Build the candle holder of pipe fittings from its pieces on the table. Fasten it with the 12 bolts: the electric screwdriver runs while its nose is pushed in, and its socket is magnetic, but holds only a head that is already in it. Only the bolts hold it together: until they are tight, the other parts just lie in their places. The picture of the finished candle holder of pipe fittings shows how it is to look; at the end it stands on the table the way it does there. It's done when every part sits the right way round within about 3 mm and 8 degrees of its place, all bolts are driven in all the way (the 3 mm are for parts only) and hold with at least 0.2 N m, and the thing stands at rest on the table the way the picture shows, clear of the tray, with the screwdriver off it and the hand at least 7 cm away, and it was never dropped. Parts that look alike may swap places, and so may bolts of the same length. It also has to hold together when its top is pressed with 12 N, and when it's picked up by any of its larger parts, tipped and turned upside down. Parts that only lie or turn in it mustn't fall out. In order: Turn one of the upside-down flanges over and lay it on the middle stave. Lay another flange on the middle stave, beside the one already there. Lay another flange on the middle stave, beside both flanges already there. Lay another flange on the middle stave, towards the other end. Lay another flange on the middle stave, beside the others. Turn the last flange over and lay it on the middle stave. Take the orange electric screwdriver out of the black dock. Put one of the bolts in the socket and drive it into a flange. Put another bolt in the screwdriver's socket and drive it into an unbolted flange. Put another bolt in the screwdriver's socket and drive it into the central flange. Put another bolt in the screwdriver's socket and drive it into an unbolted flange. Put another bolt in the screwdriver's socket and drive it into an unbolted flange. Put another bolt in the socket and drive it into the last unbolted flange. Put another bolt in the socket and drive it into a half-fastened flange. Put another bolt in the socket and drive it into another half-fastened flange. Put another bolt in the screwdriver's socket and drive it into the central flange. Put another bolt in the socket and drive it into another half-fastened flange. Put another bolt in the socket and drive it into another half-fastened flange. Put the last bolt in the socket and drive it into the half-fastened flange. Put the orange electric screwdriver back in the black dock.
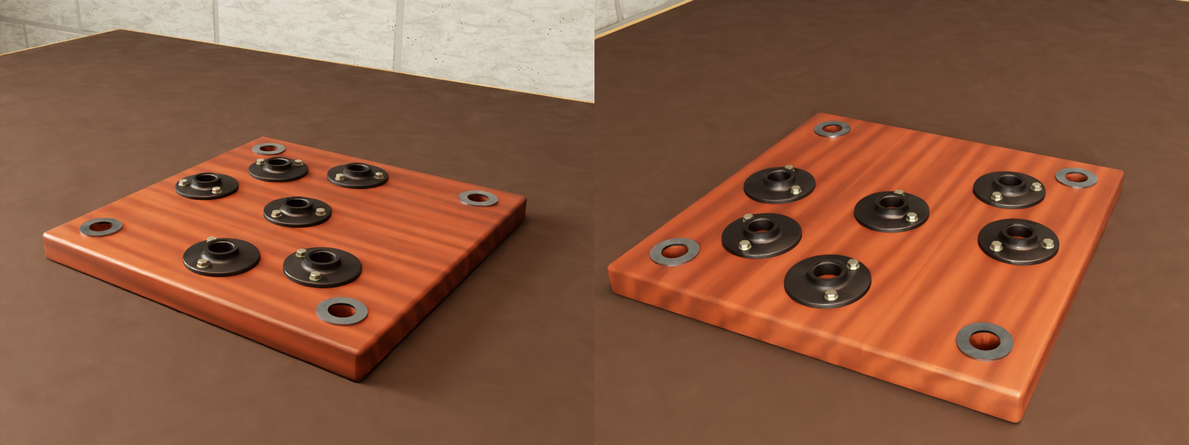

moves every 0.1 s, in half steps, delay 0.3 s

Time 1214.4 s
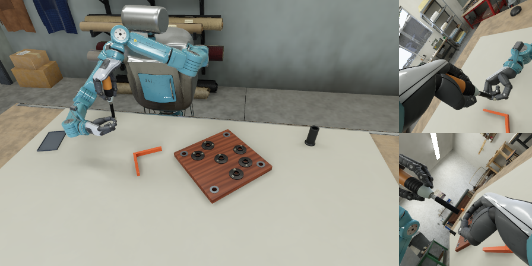C539 R410651454590484540540500409000t519540606i519553608m507544564e344666528 L410621451503600491553506584021t515477624i524439625m506444625e487605488

Lt502490498
hold
hold
Lt501490498
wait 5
Lt500490498
Lm500503499
hold
hold
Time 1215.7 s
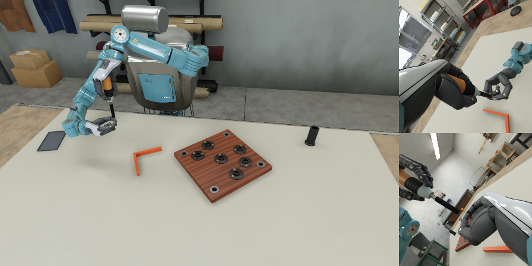C539 R410651454590484540540500409000t519540606i519553608m507544564e344666528 L410621451503600491553506584021t516477624i524439625m506444625e487605488

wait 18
L500500500
L501500503
Rt500504497 L502502507
L502504513
L502506515m499504498
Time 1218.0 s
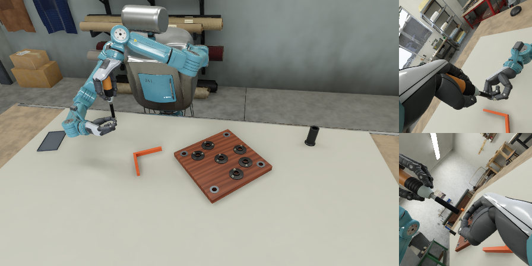C539 R410651454590484540540500409000t519540606i519553608m507544564e344666528 L410621451503600491553506584021t515477624i524439625m507444625e487605488

L501504511
hold
Lm500503498
hold
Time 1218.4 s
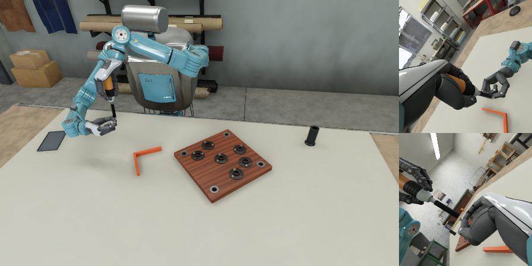C539 R410651454590484540540500409000t518540605i519554608m507544564e344666528 L411622453503600491553506584021t515477624i524439625m506444625e488606488

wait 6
Lm500503499
L500500500
L500502500
L500502500
L500502500
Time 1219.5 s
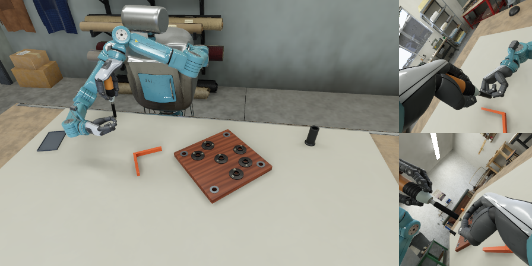C539 R410651454590484540540500409000t518540605i519554608m507544564e344666528 L411622454503600491553506584021t515477624i524439625m506444625e488606488

L500502500
L499502502
hold
Rt501503498
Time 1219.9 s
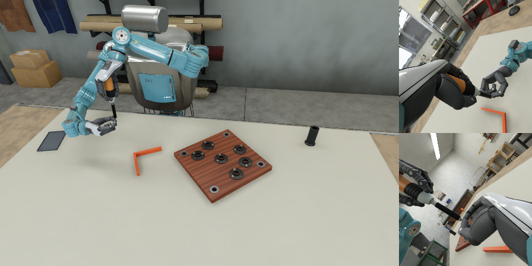C539 R410651454590484540540500409000t518540605i519554608m507544564e344666528 L411623453503600491553506584021t515477624i524439625m506444625e488607487

hold
L501500498
hold
hold
